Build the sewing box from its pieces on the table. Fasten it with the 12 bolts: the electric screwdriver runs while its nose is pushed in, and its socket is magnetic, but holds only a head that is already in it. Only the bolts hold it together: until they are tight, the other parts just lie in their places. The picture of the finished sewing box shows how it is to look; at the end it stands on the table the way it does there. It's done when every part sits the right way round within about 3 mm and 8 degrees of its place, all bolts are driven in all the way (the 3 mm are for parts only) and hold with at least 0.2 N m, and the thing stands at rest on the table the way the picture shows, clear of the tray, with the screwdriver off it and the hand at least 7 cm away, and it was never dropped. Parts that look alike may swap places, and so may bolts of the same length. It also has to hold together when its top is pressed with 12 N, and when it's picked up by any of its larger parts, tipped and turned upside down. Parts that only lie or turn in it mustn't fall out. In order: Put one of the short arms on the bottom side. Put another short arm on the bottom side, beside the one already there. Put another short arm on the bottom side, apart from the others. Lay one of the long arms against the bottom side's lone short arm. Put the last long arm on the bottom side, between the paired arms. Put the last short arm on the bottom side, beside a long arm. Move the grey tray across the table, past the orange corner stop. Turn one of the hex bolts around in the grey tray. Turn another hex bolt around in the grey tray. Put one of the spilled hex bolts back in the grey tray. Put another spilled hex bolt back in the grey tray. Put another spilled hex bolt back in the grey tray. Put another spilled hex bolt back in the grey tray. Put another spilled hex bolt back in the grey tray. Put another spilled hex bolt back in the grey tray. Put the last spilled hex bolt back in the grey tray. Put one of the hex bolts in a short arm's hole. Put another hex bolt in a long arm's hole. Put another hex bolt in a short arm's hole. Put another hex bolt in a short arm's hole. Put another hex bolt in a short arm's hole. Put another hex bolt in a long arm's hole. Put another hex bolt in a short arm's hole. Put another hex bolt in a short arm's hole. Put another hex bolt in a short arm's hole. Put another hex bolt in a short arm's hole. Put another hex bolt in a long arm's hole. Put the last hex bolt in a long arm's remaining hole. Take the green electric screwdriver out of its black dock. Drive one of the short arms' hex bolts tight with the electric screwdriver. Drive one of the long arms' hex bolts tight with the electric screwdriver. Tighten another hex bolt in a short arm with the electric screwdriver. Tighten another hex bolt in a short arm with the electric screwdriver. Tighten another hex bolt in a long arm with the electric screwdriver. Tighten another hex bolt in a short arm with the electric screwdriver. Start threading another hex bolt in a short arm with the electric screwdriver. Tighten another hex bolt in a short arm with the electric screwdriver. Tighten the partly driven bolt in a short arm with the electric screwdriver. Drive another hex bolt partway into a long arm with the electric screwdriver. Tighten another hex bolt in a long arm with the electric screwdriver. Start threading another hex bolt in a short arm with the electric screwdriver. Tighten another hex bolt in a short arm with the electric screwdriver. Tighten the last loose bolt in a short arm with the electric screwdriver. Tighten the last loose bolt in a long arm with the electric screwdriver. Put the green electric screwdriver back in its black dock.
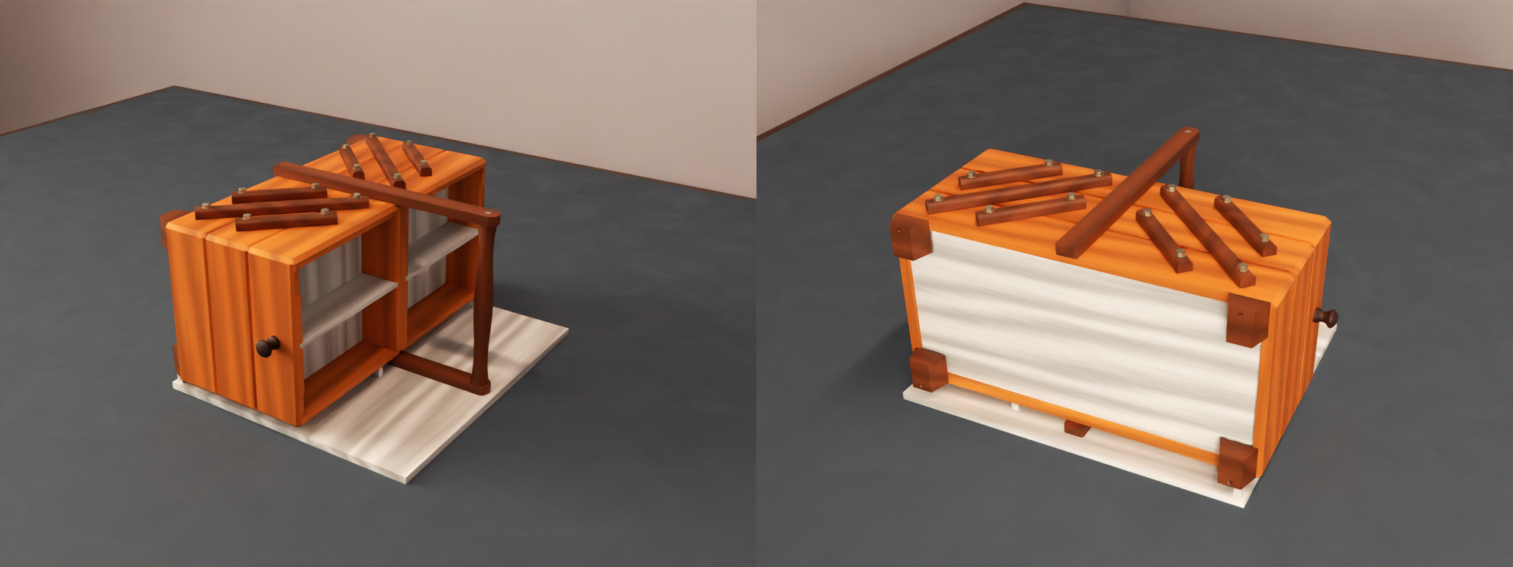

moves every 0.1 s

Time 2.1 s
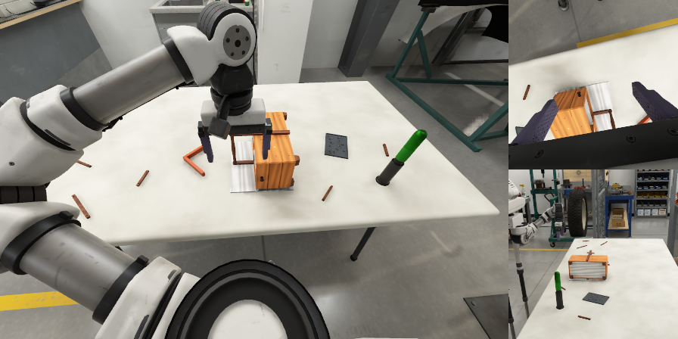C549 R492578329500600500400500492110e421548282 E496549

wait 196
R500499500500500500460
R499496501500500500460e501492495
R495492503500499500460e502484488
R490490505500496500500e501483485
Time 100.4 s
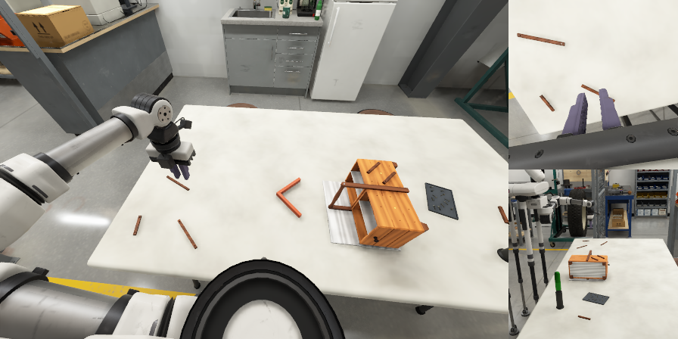C549 R444619346501600500599499487019e417554262 E505549

R458529482500489501500
R460532483500489501500
R463536484500489500500
R466538485500489500500
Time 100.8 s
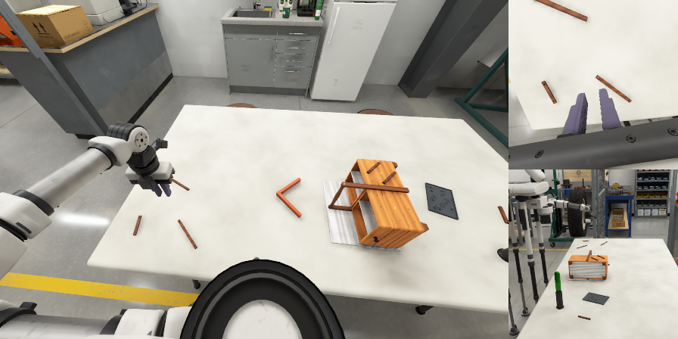C549 R427633339501600500600499503019e415561251 E505549

R472539487500491500500
R478537489500493501500
R484535493500495501500
R489531496500496500500
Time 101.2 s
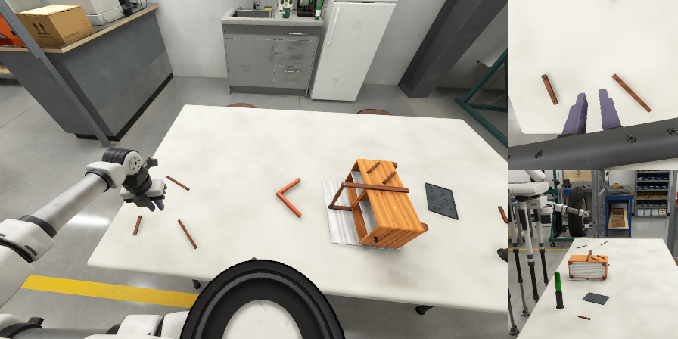C549 R419648335500600500599500513019e414568247 E505549

R494526497e499517499
R496520498
R498514499
R499509500
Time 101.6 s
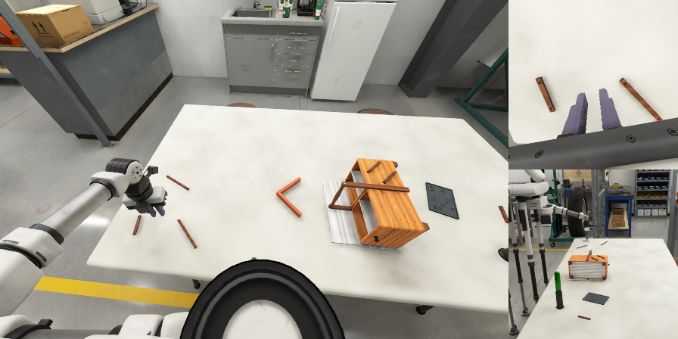C549 R417655334501600500599499514019e413573247 E505549

R500505500
hold
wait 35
R499499500
R498497500
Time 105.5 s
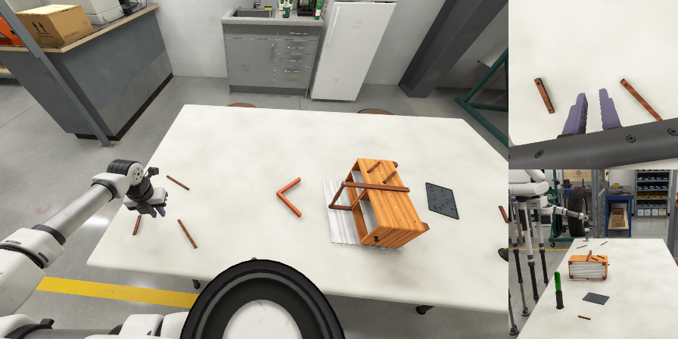C549 R417656334501600500599499514019e413574247 E505549

R494495499
R488494498
R481495497
R473498496
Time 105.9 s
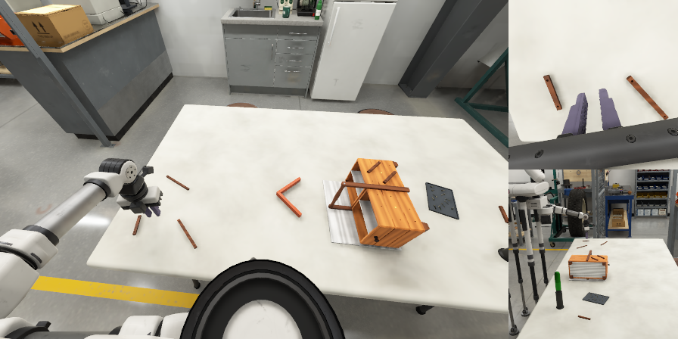C549 R413654334501600500599499514019e413573246 E505549

R467504494
R465511493500501500500
R469516493
R476519495
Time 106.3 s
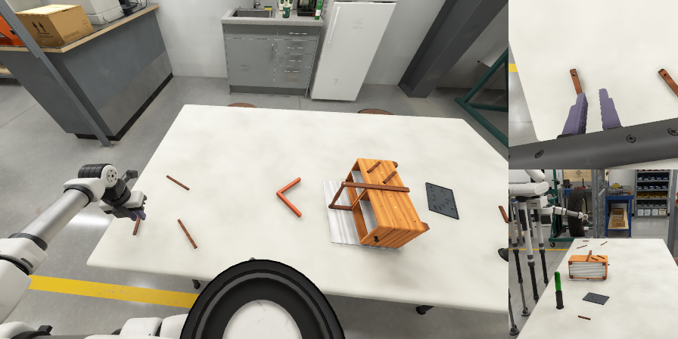C549 R400658331501600500599499513019e413575245 E505549

R484519497
R491518498
R495515499
R498513500
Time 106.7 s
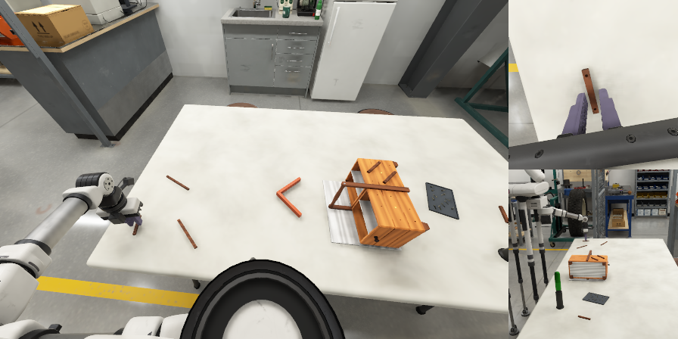C549 R395665330501600500599499513019e413579246 E505549

R500511501
R500508500
R499505500
hold
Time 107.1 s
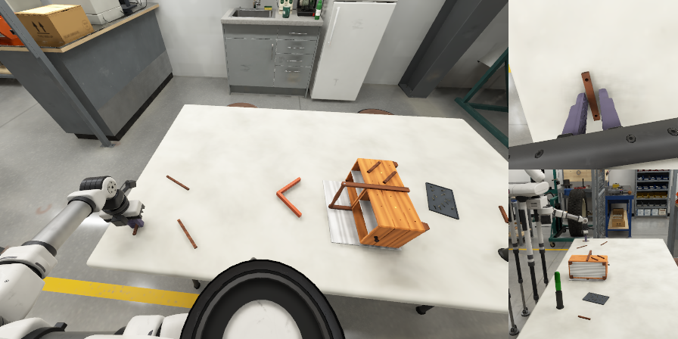C549 R394668330501600500599499513018e413581246 E505549

R500502500
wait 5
R500500500
R500498500
R500497500
R502497500
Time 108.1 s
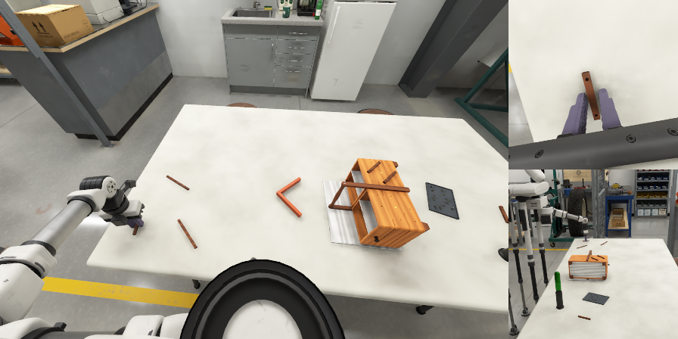C549 R395668330501600500599499513019e413581246 E505549

R503498500
R504498501
R504498501
R505498501
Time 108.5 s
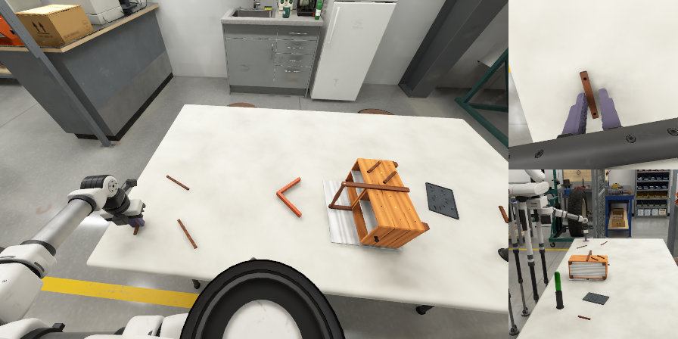C549 R396667330501600500599499513019e413580246 E505549

R504498500
R504498500
R504498501
R505499501
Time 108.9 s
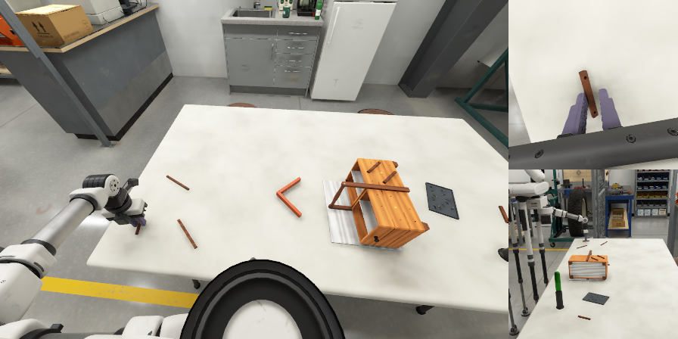C549 R398666331501600500599499513019e413580246 E505549

R505499501
R504500501
R503501501
R504502501
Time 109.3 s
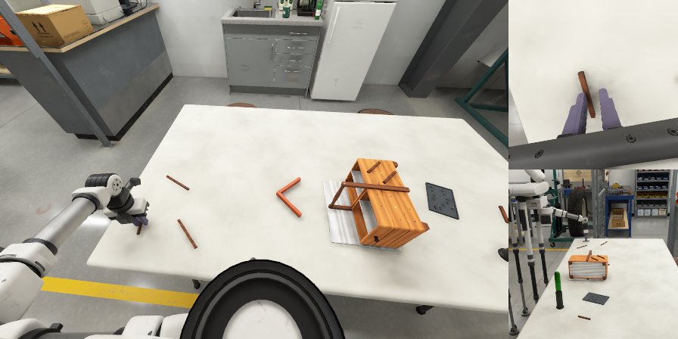C549 R399666331501600500599499513019e413579246 E505549

R504502500
R505502500
R505502500
R506502501
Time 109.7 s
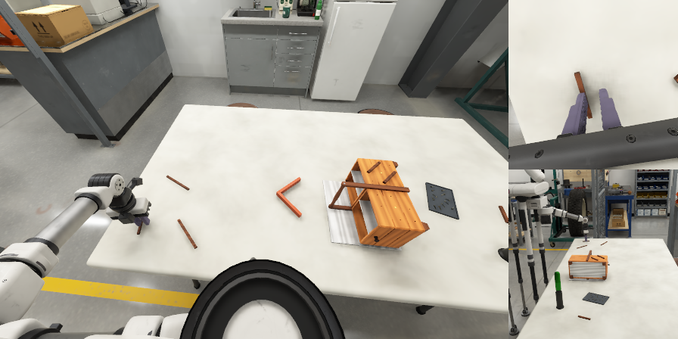C549 R401666331500600500599500513019e413579246 E505549

R506502501
R506503501
R505503500
R505502500
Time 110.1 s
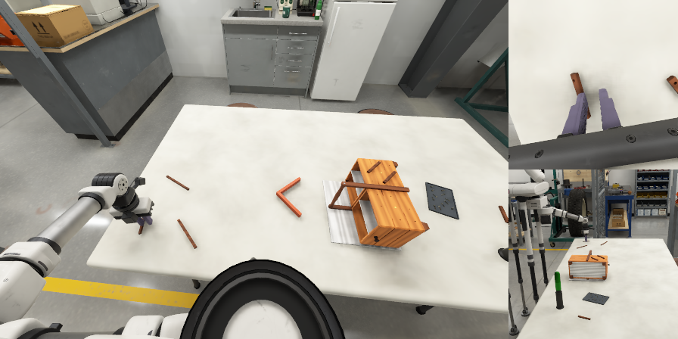C549 R403666331500600500599500513018e413579246 E505549

R503500500
R502498500
R501497500
R501497501e500502499
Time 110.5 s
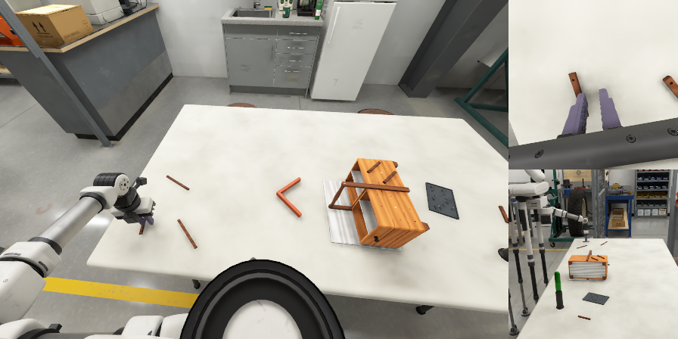C549 R404665331501600500599499513019e413579246 E505549

R501496501
R501496501
R501495500
R502496500
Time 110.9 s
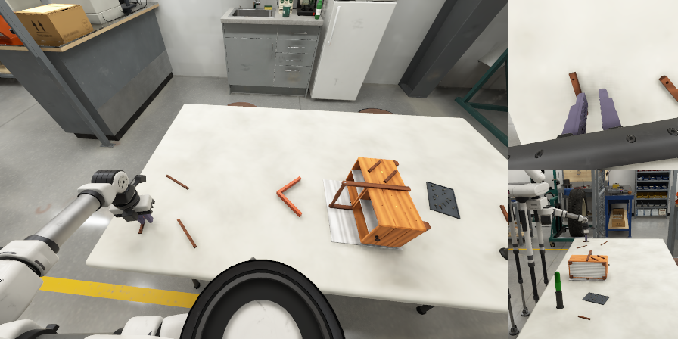C549 R405663332501600500599499513019e413577246 E505549

R506495501
R511494502
R518494502
R523495502
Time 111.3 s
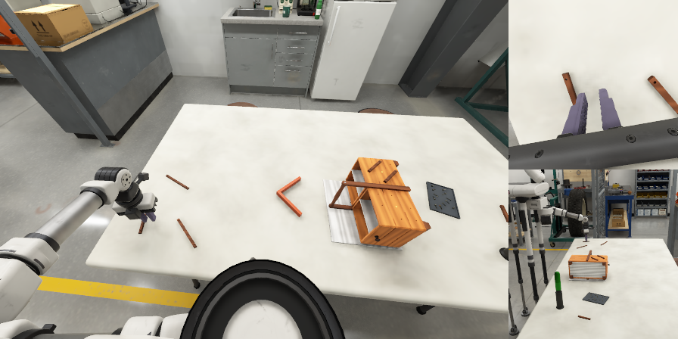C549 R409660332501600500599499513019e413576246 E505549

R525496503
R523497503
R519498503
R515499501
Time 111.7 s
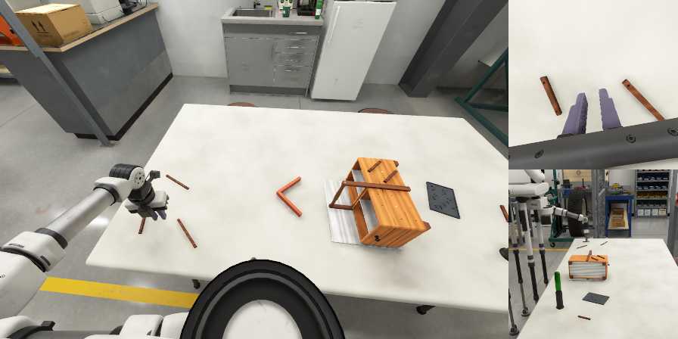C549 R418659333501600500599499513019e413574247 E505549

R510499501
R506499500
R503500501
hold
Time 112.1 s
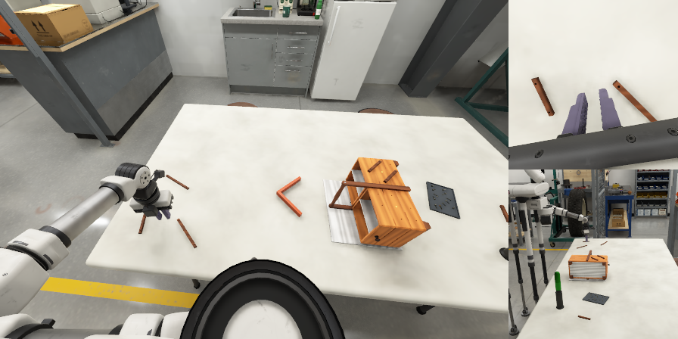C549 R422659334501600500599499513019e413574247 E505549

hold
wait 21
R500499500
R498497500
R495494500
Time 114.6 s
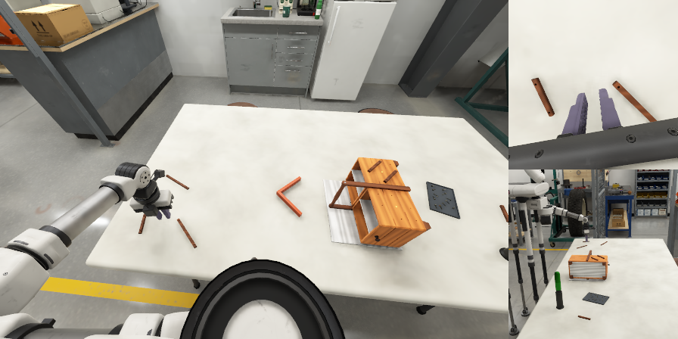C549 R421658334501600500599499513019e413574247 E505549

R488493499
R480494497
R471496496
R465500496
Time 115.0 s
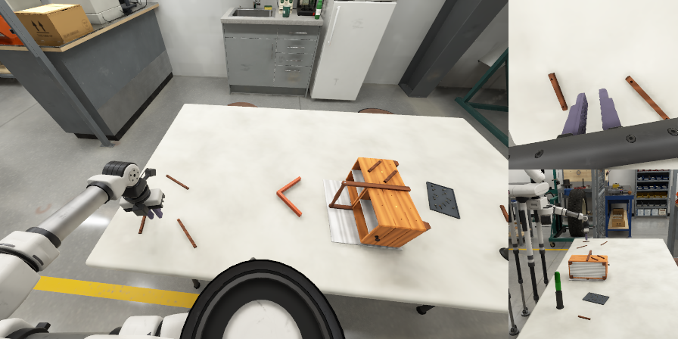C549 R414656333501600500599499513019e413573246 E505549

R465506495
R469512495
R476516497
R484518498500499501500
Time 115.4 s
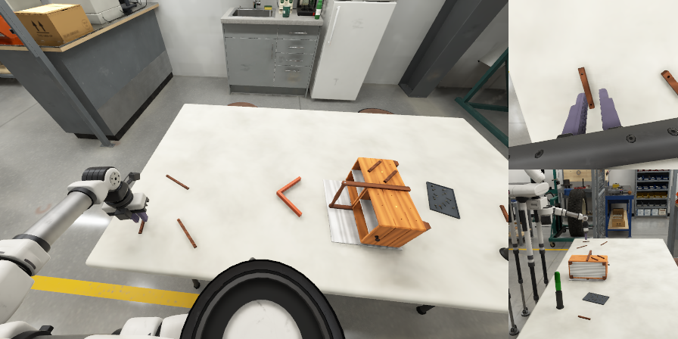C549 R402659331501600500599499513019e413576245 E505549

R493517499
R498514499
R500510500
R500507501
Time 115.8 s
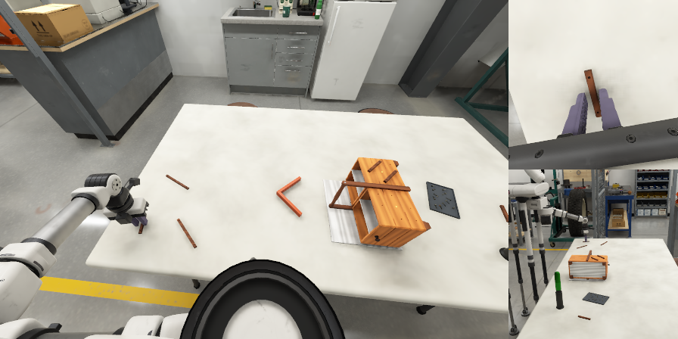C549 R399666331500600500599500514019e413579246 E505549

hold
hold
R500500499500500500496
hold
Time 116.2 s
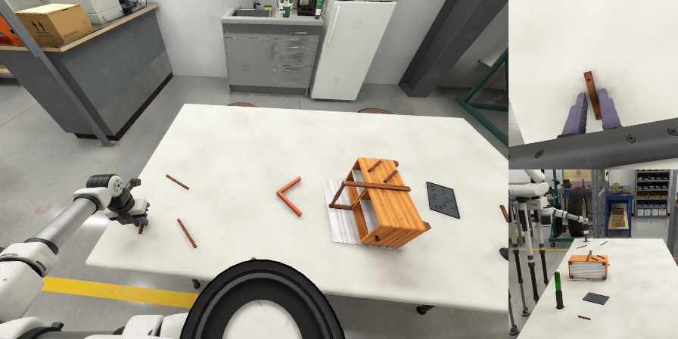C549 R399667331500600500599500514019e413579246 E505549

R500500500
hold
R500500500500500500496
hold
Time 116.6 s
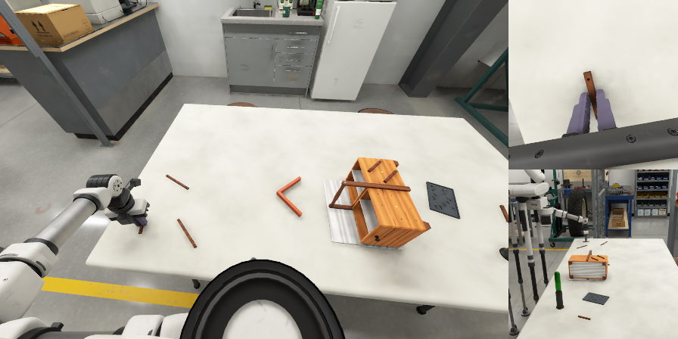C549 R399667331500600500599500514011e413579246 E505549

R500500500500500500497
hold
hold
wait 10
R500497500
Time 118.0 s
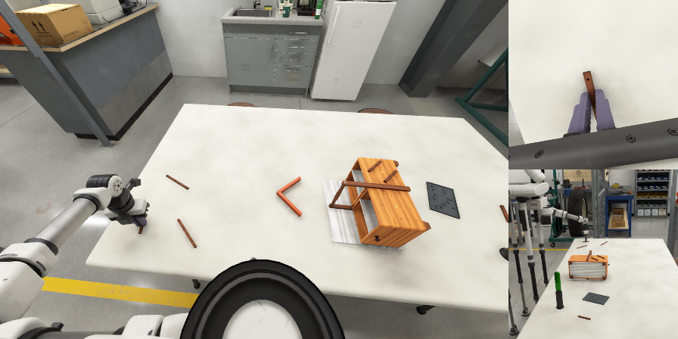C549 R399667331500600500599500514009e413579246 E505549

R500494500
R500488499
R501483499
R504476500
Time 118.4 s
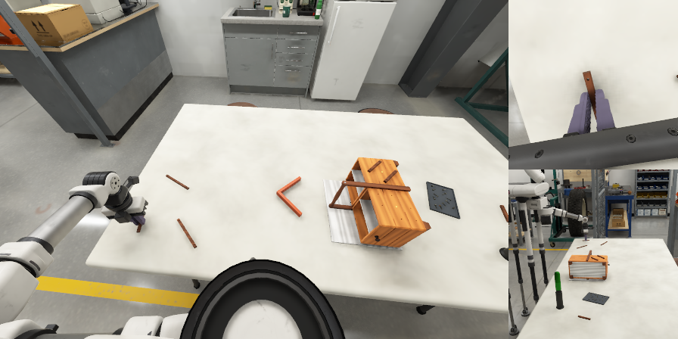C549 R399662331500600500599500514009e413577245 E505549

R510472500
R519468500500499500500
R528466500500498500500
R538466499500497499500e502482494
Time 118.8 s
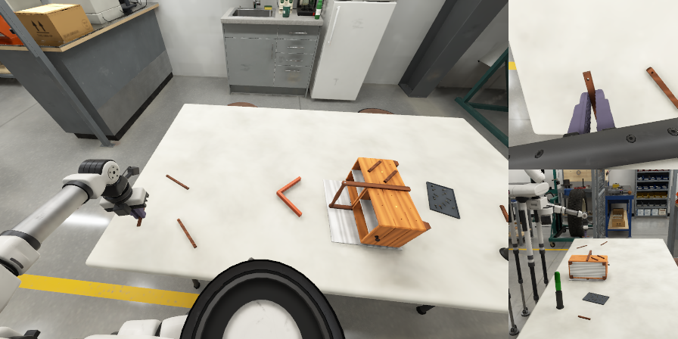C549 R406650331500600501599500515009e414569243 E505549

R545468498500496499500
R548473498500496500500
R550477497499496500500
R551480498499496499500
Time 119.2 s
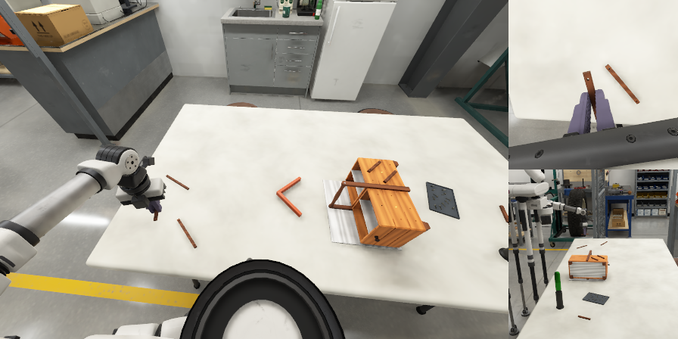C549 R423639330500600501598500520009e415562242 E505549

R552481499500495499500
R553483498500495499500
R553484498500496500500
R553486498500496500500
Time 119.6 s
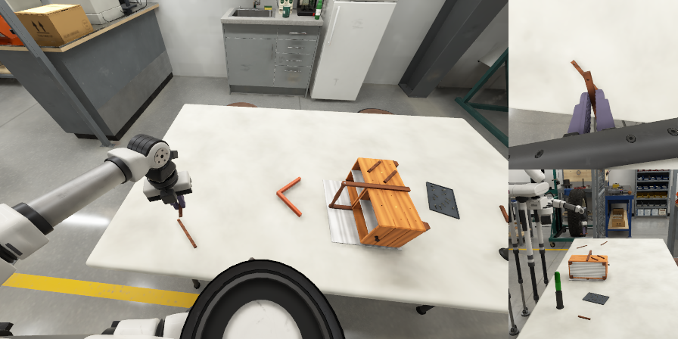C549 R447631329500600500596500527009e416555246 E505549

R552487498500496499500
R552487499500496499500
R552488499500496499500e504491529
R553489498500495500500
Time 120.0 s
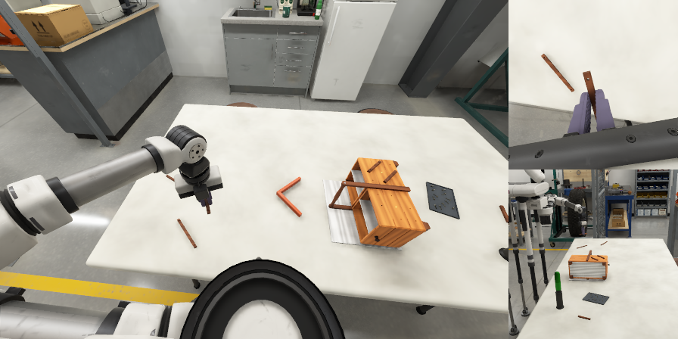C549 R469625328500600500594500533009e417550256 E505549

R553489498500495500500e507492536
R554490498500496499500e506505542
R555490497499496499500e509506546
R556491497499496499500
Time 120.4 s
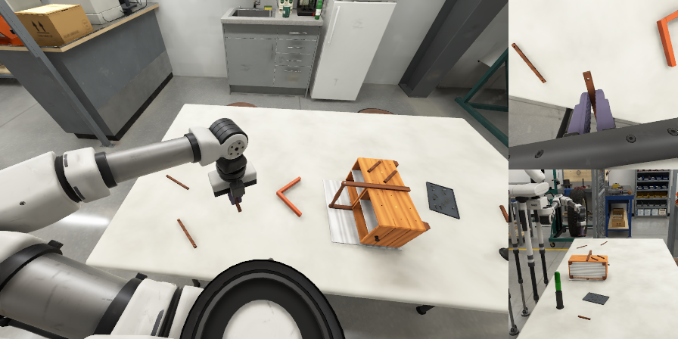C549 R491621328500600500592500539009e420549273 E505549

R557493497500496500500e520498554
R556493499500496500500e523506557
R555494499500495499500
R555495499500495499500
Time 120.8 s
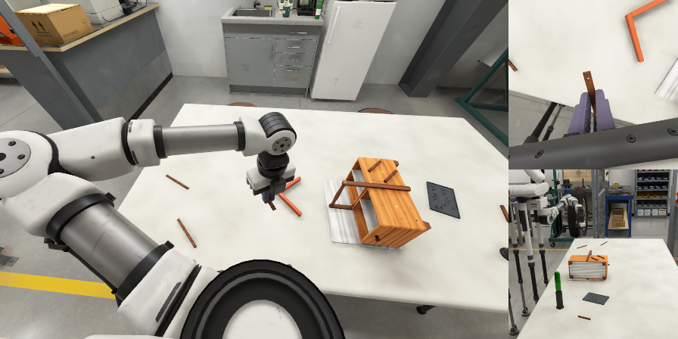C549 R515617327500600500589500545009e431548295 E505549

R555495498500496500500e539499551
R555495497500496500500e541509552
R555496497500496499500
R554497497500496499500
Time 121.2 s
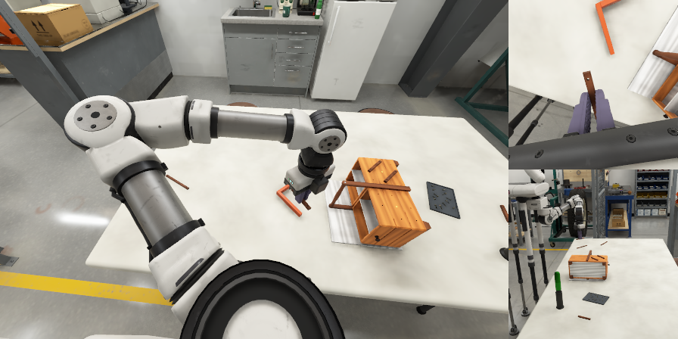C549 R534616326500600500587500550009e448548316 E505549

R554498497500495500500
R555499498500495500500e554505534
R556499498500496499500e555516533
R556500497500496499500
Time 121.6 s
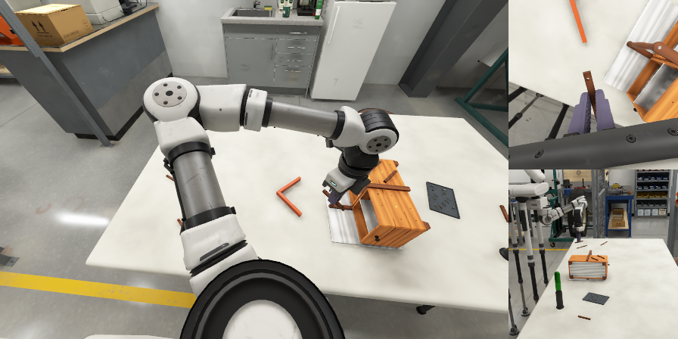C549 R557615325500600500583501555009e470549330 E505549

R554500497501496500500
R553500497501496500500e555500513
R552501499500496499500
R549503499500497499500
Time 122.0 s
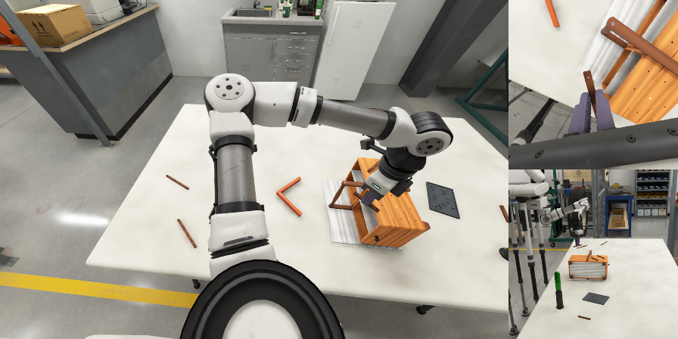C549 R582616324500600500580500560009e493550337 E505549

R544503498
R539504497501499500500
R533505499
R525507500500499499500
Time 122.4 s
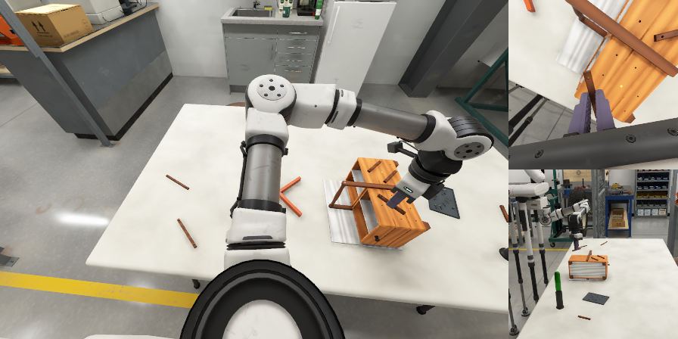C549 R599617323499600500578500562009e510551337 E505549

R518507500
R511507500
R506506499
hold
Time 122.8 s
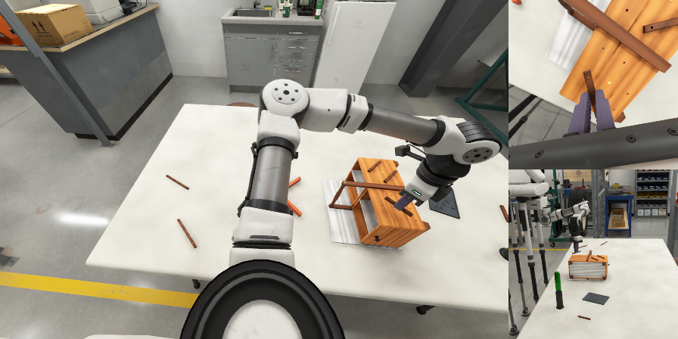C549 R604620323500600500578500562009e515553337 E505549

hold
hold
hold
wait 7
R500502500
